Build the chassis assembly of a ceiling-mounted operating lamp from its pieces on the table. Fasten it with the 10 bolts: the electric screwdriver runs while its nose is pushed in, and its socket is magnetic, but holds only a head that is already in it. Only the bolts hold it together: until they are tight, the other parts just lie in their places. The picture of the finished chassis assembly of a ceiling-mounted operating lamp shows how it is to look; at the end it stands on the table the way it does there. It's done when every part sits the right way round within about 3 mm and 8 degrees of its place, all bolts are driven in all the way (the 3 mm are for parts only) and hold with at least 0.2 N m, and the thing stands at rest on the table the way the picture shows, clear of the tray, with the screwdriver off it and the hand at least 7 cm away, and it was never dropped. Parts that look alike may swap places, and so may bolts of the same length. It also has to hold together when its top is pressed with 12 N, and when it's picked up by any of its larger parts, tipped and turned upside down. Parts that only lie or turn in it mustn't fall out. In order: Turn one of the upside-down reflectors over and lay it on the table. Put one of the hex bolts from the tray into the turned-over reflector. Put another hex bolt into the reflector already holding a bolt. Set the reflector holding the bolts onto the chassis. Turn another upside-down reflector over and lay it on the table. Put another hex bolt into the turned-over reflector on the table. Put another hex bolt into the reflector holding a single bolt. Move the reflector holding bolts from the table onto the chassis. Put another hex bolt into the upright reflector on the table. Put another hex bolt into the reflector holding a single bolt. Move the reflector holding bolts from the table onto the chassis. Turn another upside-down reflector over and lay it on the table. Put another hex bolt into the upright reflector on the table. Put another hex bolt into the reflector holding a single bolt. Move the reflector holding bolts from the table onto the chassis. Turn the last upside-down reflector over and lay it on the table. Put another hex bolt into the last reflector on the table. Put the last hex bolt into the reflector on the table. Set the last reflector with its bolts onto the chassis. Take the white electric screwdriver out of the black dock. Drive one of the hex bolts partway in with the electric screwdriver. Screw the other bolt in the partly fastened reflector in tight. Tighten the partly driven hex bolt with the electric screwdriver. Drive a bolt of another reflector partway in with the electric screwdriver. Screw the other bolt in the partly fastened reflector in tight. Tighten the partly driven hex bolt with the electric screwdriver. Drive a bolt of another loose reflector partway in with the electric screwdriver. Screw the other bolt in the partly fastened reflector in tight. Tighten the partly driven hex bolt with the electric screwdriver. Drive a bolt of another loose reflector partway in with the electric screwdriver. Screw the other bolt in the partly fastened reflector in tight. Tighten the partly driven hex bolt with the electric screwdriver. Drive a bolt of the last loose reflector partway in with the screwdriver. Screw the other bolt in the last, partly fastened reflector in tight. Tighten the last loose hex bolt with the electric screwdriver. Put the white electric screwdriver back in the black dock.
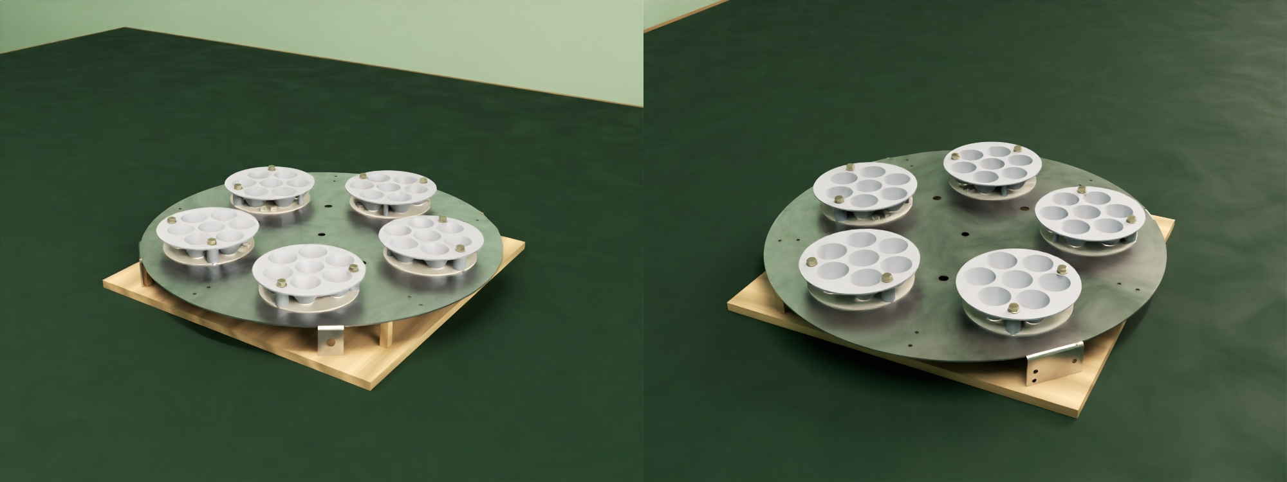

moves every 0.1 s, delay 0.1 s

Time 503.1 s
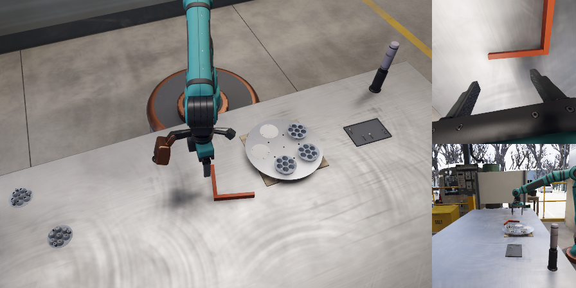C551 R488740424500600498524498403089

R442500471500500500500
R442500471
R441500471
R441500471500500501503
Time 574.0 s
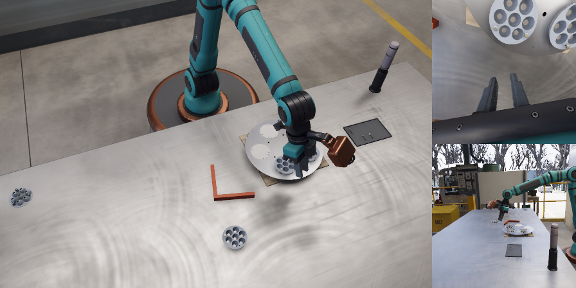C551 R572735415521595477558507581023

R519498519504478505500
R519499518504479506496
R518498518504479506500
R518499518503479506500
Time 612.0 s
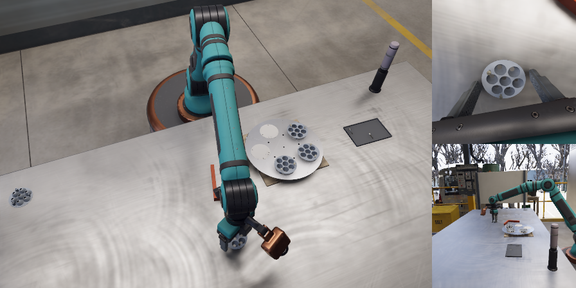C551 R518757370500600500566500575089

hold
R499498500500500500485
hold
hold
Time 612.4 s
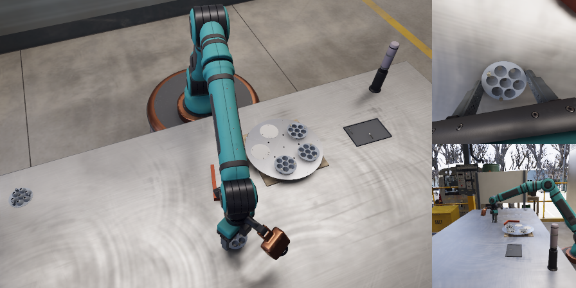C551 R518757370500600499566500575074

R500499501
R500499501500500500494
hold
hold
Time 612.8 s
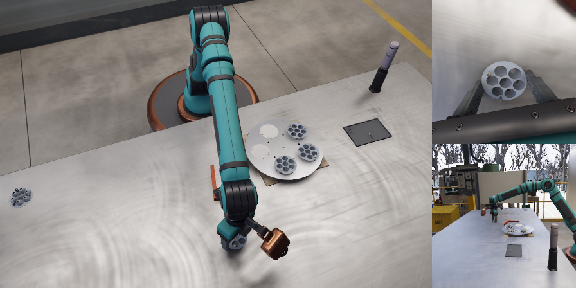C551 R518757370500600500566500575074

hold
hold
hold
hold
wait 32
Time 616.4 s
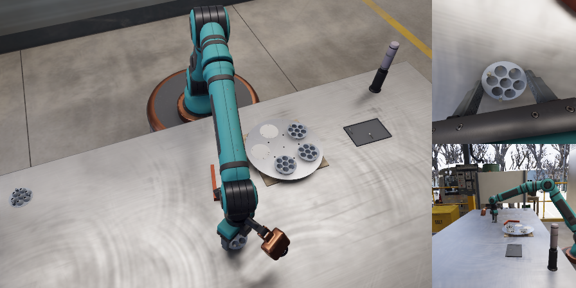C551 R518757370500600500566500575074

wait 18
R499496501
R499490501
R500481502
R501471506
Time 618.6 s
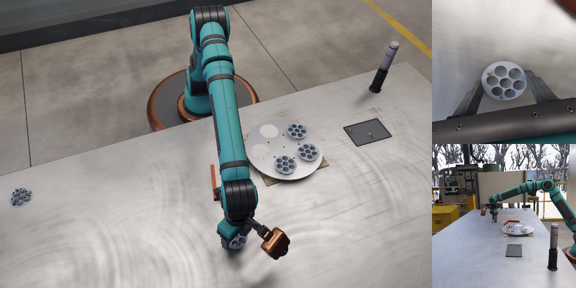C551 R518755370500600500566500575074

R504466515499501500500
R508467530499502500500
R513473544500503500500
R516482553500504500500
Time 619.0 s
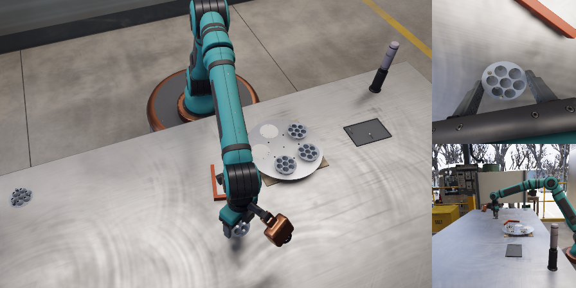C551 R520744379500600499567501574074

R518490557500504500500
R518494558500504500500
R517494558500504500500
R518495558500505500500
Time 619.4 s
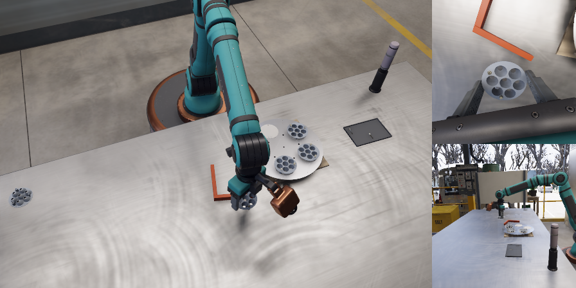C551 R527741399500600498571501570074

R518495558500505500500
R518495558500504499500
R517495559501504499500
R517495559501504499500
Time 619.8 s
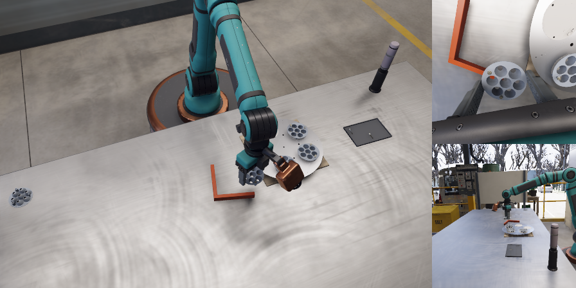C551 R533740420500600498575501566074

R517495558500504500500
R518495557500504500500
R516498553500504500500
R513508543500504500500
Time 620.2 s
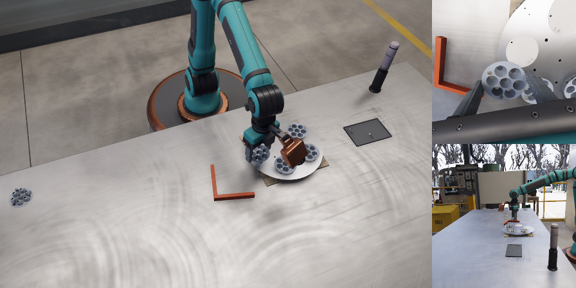C551 R539739437500600498578502563074

R509516530
R505522516
R502519507
R500513502
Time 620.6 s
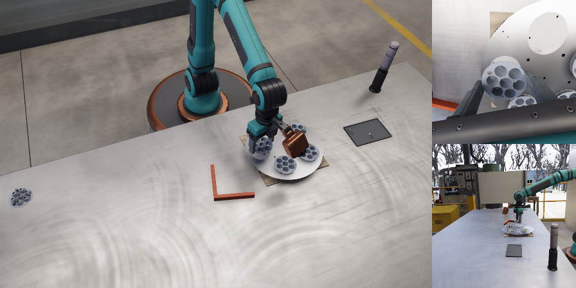C551 R542745447499600498580502560074

R499505500
hold
R499500501
hold
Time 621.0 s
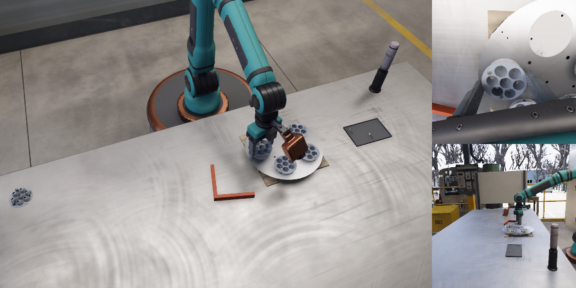C551 R542747447500600498580502560074

hold
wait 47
R499500501499500501500
R499501501499500502500
hold
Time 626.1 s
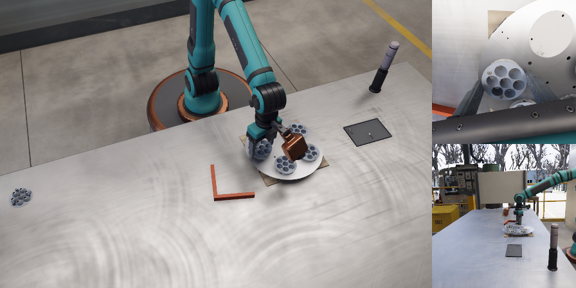C551 R542748447498600497580503560074

R500500501
R499500501
R499501501
R499503501
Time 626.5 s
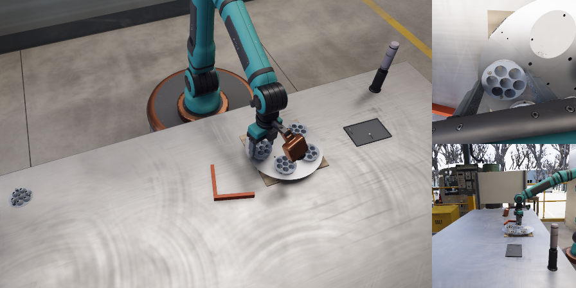C551 R542749448498600497580503560074

R499503501
R499503501
R499502501
hold
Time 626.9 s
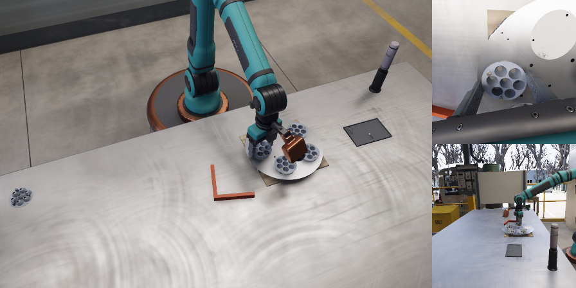C551 R542750448498600497580503560074

hold
hold
hold
hold
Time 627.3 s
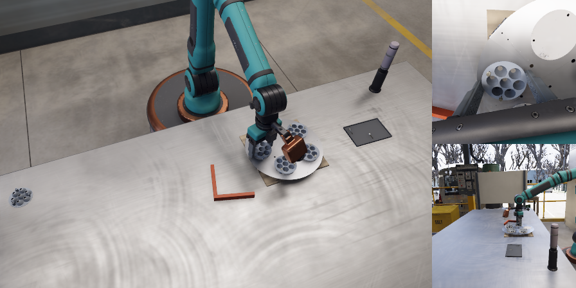C551 R542750448498600497580503560074

hold
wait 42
R500499501500500500514
R500499501500500500510
hold
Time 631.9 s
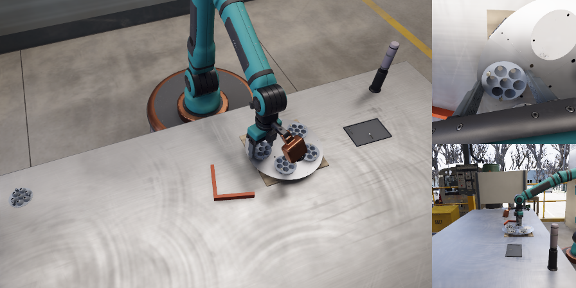C551 R542750448498600497580503560075

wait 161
R499498500
R499493501
R499486501
R495477500
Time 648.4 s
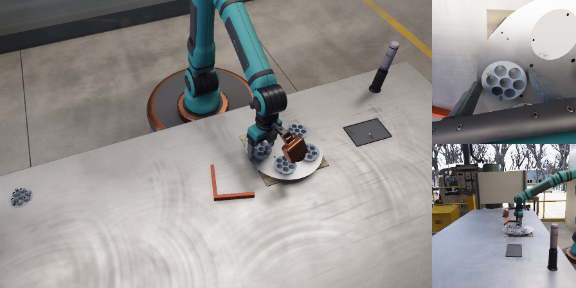C551 R542749448498600498580503560084

R489470499
R472474495500501500500
R455483492500502500500
R442494489500502500500
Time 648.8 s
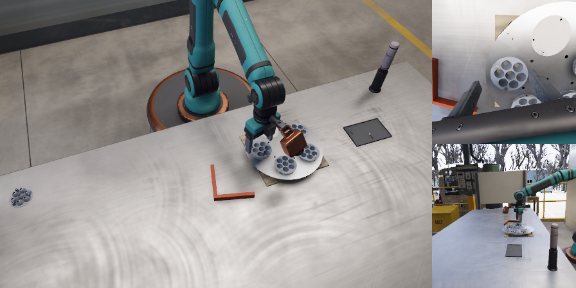C551 R536741446498600497580503560084

R437498487500502500500
R436499487500503500500
R436499487500503500504
R437500488500503500500
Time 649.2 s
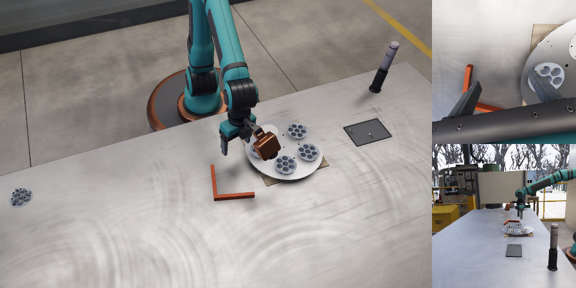C551 R514740441498600498582503557084

R437500488
R436500488500502501497
R436500488500502501500
R435500488500503501500
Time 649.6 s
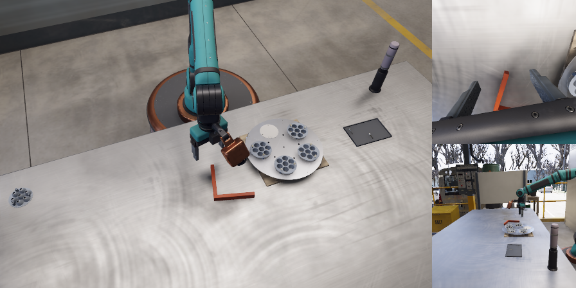C551 R492740437499600498584502555085

R435499487500503501500
R435499487500503501500
R436499487
R436500487500502500505
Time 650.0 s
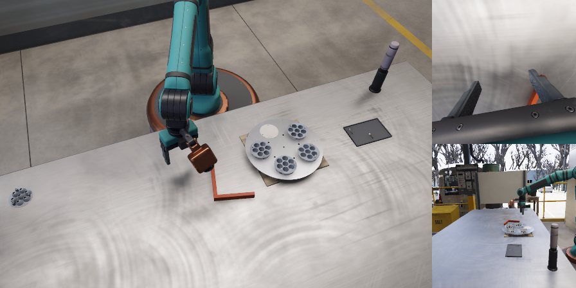C551 R469740432499600498585502552085

R436500487500503500500
R436499487
R437499488500503501497
R437499488
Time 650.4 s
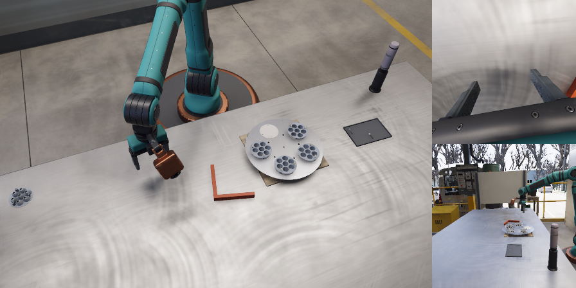C551 R449740427499600499587501550090

R437499488500503501500
R437499487
R436500487500503500500
R436500488
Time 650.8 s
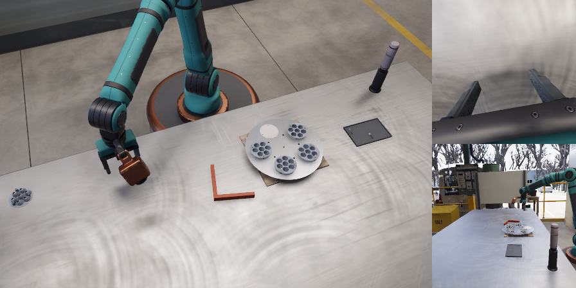C551 R424740422499600499588501547087

R436499488500503500504
R438499488
R438499487500503501500
R438500487
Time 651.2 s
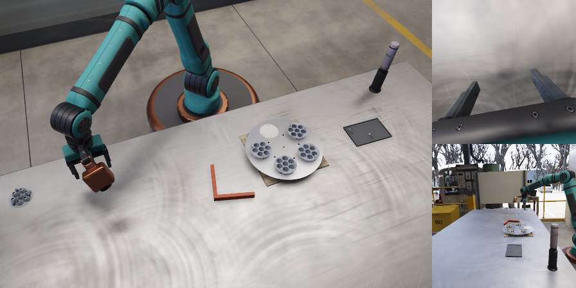C551 R401740417500600499590500544091

R437499488500503501500
R437499488
R437499488500503500503
R438499487
